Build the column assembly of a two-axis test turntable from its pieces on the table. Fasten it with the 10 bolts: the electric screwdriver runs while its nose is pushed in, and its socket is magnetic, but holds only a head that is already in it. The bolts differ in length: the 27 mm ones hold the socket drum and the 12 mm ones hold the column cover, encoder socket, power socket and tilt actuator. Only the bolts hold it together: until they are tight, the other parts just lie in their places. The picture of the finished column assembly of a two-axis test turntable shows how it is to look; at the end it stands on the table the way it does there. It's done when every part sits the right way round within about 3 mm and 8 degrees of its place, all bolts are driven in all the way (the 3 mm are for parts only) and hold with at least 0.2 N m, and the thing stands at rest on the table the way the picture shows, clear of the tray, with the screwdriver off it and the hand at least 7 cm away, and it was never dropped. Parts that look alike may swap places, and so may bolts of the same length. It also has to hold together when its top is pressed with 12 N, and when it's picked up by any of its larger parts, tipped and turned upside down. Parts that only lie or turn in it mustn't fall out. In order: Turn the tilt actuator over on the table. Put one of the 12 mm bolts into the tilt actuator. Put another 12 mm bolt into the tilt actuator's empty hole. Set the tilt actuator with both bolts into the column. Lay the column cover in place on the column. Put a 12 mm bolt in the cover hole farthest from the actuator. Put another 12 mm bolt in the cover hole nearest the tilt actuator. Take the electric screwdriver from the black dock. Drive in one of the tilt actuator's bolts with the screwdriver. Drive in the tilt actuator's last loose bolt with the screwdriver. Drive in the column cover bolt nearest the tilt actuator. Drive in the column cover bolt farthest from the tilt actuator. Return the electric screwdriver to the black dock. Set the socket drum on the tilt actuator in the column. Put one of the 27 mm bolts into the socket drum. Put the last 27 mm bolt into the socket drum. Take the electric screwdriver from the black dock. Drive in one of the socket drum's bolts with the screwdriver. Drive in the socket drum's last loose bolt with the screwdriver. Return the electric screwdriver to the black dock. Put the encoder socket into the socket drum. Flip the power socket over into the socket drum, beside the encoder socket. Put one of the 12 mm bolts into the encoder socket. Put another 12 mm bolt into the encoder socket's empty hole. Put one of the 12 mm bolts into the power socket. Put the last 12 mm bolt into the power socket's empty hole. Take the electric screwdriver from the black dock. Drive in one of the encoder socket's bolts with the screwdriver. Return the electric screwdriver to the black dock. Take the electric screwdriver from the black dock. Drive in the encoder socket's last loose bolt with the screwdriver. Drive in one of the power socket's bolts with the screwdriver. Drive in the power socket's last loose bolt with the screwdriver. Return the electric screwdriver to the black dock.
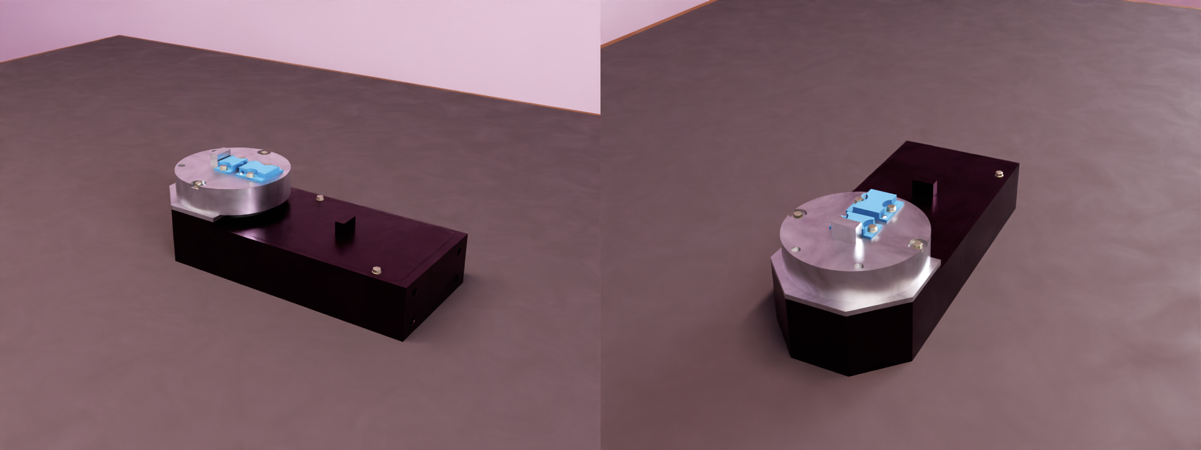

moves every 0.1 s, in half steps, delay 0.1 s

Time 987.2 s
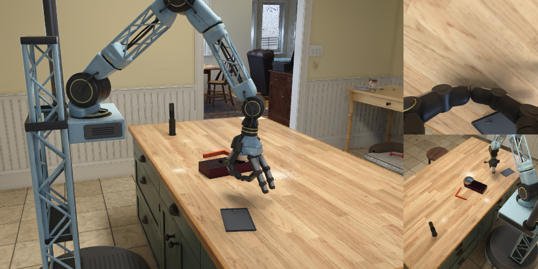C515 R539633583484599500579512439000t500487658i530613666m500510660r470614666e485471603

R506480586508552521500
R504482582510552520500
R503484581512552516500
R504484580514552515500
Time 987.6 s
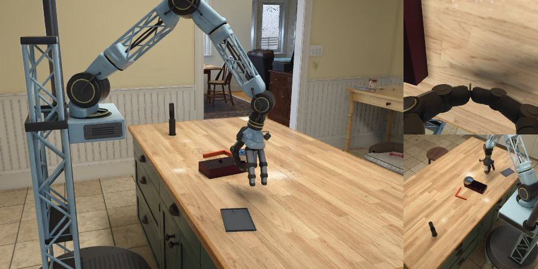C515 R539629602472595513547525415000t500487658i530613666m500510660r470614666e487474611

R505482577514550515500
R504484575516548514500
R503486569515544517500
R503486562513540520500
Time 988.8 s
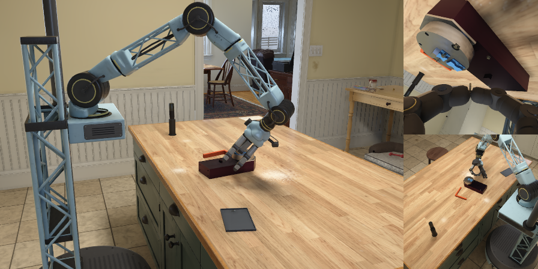C515 R542620640446565553458535416000t500487658i530613666m500510660r470614666e500491615

R500502531509510534500
R501506525508510528500
R502508518507508519500
R499506510505504511500
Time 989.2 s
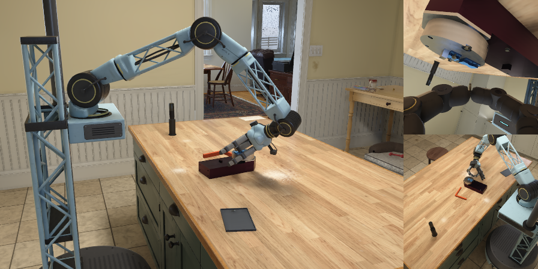C515 R542620647437548561444527421000t500487658i530613666m500510660r470614666e506503615

R499504506501502506500
hold
hold
R501500497502500499500
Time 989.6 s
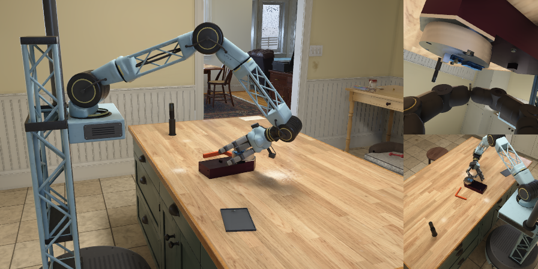C515 R542621649435543563441524423000t500487658i530613666m500510660r470614666e508507614

hold
hold
hold
hold
hold
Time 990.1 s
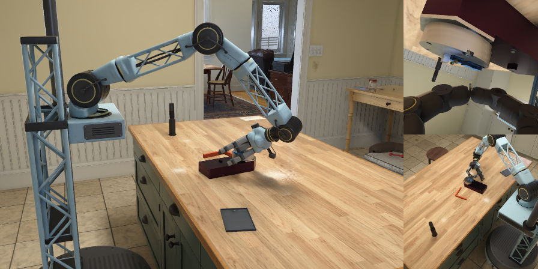C515 R542621649436543563441525423000t500487658i530613666m500510660r470614666e508507614

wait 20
R498504501
R500508500
R500514500
R500518500
R500520500
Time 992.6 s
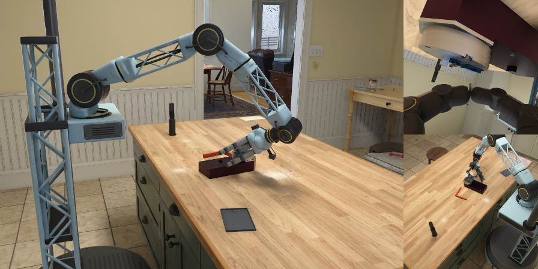C515 R542623649436543563441525423000t500487658i530613666m500510660r470614666e508508614

R500518500
R500514500
R500510500
R500508500
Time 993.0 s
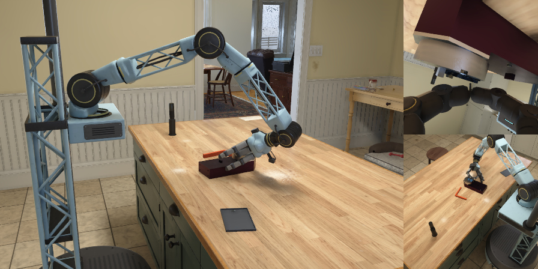C515 R542626649436543563441525423000t500487658i530613666m500510660r470614666e509511614

R500506500
hold
R500502500
hold
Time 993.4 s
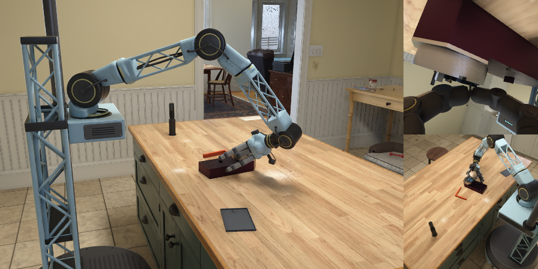C515 R542628649436543563441525423000t500487658i530613666m500510660r470614666e510512614

R499502503
hold
hold
hold
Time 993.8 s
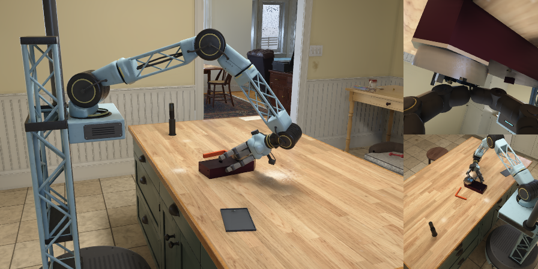C515 R542628649436543563441525423000t500487657i530613666m500510660r470614666e510512614

R499500498
hold
hold
Rm500498499
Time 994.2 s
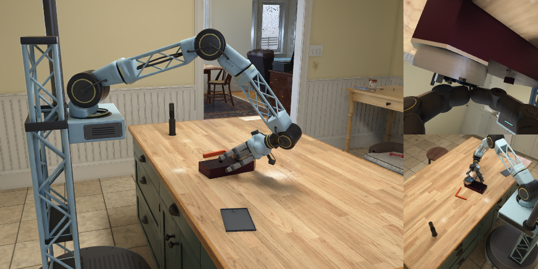C515 R542628649436543563441525423000t500487657i530613666m500510660r470614666e510512614

hold
hold
Rt500501500
R500498500
